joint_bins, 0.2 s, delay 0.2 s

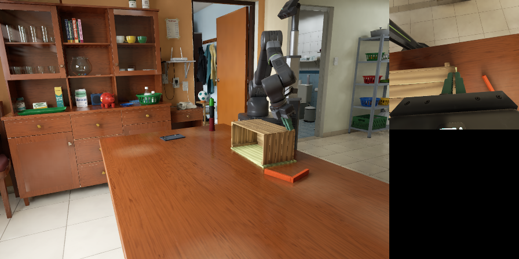R joints -82 57 55 26 81 -120, 107 597 934, -46 -13 -88, -26 97 0, 6. Torso joints 483. Base. Camera 626 1699 1210, -7 -97 -23, -100 8 -3

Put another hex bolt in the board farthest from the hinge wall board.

128 128 128 128 128 128 46 128 128 128 128
